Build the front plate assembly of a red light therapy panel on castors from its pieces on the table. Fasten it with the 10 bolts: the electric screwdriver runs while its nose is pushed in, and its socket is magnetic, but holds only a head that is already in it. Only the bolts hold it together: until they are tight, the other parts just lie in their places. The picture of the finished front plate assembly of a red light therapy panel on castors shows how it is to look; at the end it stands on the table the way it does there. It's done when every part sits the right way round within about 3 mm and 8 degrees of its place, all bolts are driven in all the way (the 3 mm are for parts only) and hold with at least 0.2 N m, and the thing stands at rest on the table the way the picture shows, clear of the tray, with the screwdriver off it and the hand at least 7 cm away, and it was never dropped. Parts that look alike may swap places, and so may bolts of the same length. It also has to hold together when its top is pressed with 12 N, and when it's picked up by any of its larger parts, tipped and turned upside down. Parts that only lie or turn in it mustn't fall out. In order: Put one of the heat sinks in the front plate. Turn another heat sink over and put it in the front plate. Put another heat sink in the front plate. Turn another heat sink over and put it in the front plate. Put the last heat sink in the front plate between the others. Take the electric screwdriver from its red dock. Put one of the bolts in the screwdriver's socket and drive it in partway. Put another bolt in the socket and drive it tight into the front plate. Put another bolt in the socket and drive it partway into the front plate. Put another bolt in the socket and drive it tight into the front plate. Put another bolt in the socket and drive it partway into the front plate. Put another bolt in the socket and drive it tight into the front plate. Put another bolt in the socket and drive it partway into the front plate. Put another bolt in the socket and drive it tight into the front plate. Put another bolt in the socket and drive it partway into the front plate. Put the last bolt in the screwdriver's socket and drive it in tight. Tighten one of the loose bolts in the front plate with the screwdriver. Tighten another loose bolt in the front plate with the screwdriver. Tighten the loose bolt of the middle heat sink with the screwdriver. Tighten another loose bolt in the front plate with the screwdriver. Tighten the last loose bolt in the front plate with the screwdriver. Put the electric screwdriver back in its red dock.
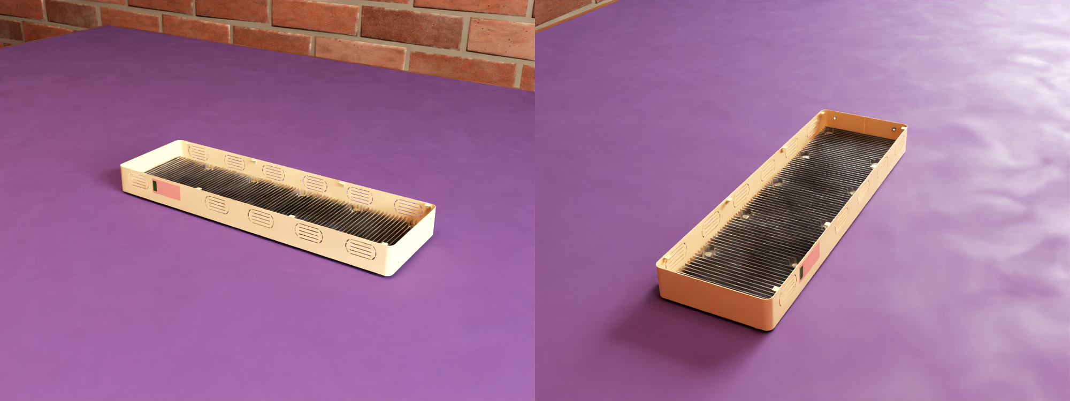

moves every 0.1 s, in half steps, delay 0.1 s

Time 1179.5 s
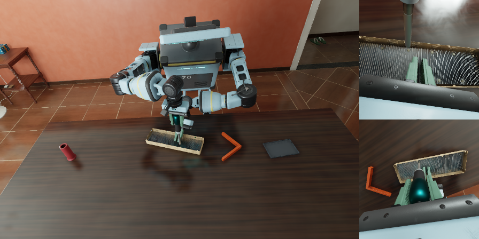C544 R484674422499600499404500527034e419636461 L480716431469570435410500543010e573666458

R500512497
R500510500
R498510499
R498510499
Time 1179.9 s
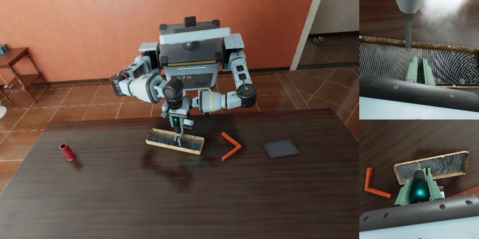C544 R484677422499600499404500527034e419637461 L480716431469570435410500543010e573666458

R498510499
R500508497
R500508497
R500506500
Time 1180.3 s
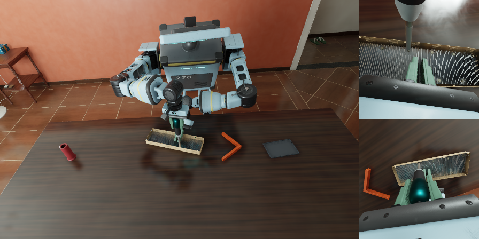C544 R484679422499600499404500527034e419639461 L480716431469570435410500543010e573666458

R499504502
R498504499
hold
hold
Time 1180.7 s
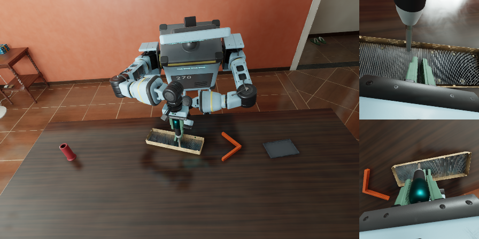C544 R484681422499600499404500527034e418639461 L480716431469570435410500543010e573666458

R500500500
hold
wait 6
R498502499
R498508499
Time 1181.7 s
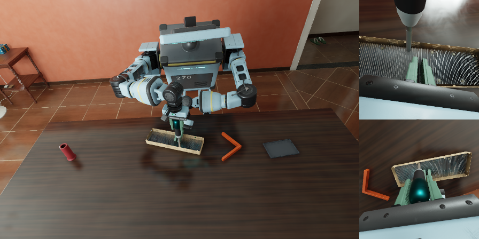C544 R484681422499600499404500527034e418639461 L480716431469570435410500543010e573666458

R500512497
R501512498500500500500
R501510498
hold
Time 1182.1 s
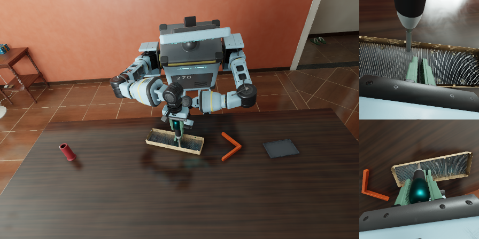C544 R484682422500600499404500527034e418640461 L480716431469570435410500543010e573666458

R498510499
hold
R500510497
hold
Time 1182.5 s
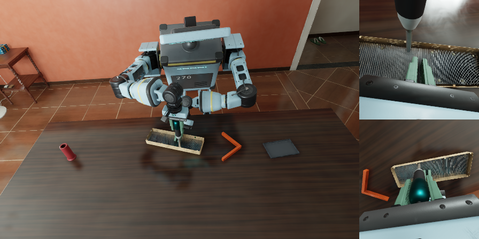C544 R484682422500600499404500527034e418640461 L480716431469570435410500543010e573666458

R501512498
hold
hold
R500510497
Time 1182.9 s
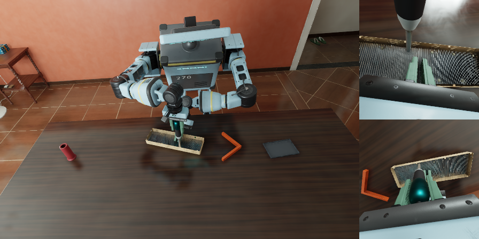C544 R484683422500600499404500527034e418640461 L480716431469570435410500543010e573666458

hold
R498512499
hold
hold
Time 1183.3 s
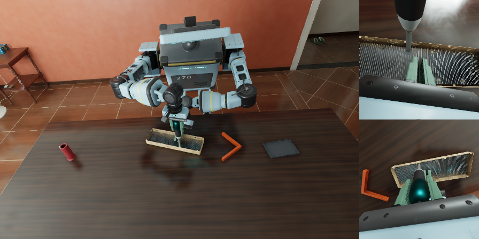C544 R484683422500600499404500527034e418641461 L480716431469570435410500543010e573666458

hold
hold
hold
R500512497
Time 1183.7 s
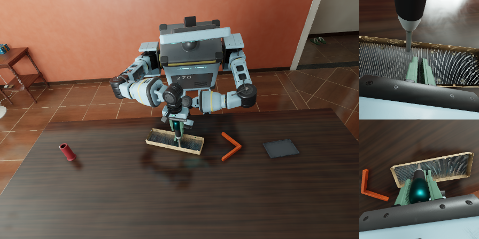C544 R484683422500600499403500526034e418641461 L480716431469570435410500543010e573666458

hold
hold
hold
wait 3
Re503546495
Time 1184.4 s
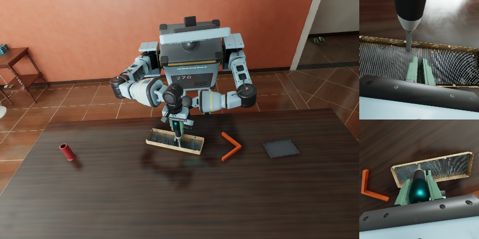C544 R484683422500600499404500527034e418641461 L480716431469570435410500543010e573666458

hold
hold
hold
hold
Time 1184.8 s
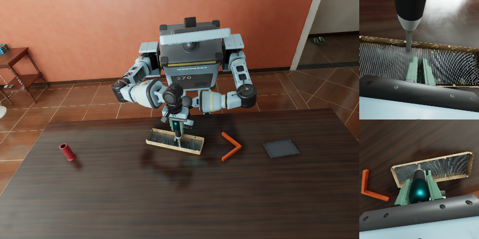C544 R484683422500600499404500527034e419646460 L480716431469570435410500543010e573666458

hold
R501510498
R501506498e496490502
R501502498
R498498499e496484502
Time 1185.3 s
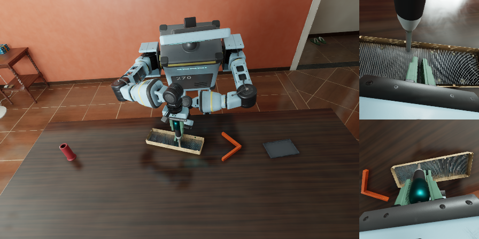C544 R484683422500600499404500527034e419644460 L480716431469570435410500543010e573666458

R500496500
R500494500
R500492500
R498490499
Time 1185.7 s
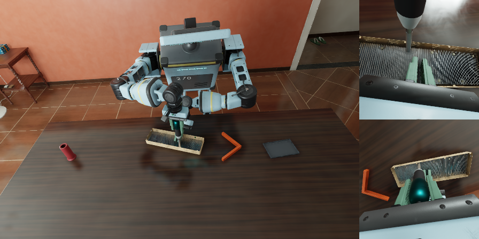C544 R484682422500600499404500527034e418642460 L480716431469570435410500543010e573666458

R498490499
hold
hold
hold
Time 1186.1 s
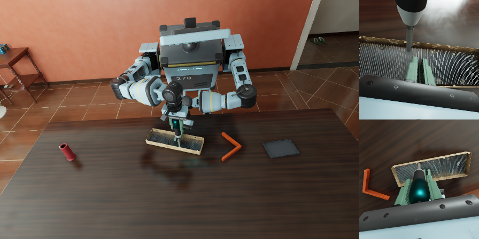C544 R484681422500600499404500527034e418642460 L480716431469570435410500543010e573666458

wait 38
R500494500
R500488500
R493480503e494480505
R482476504e483468510 Le500504500
R470478508
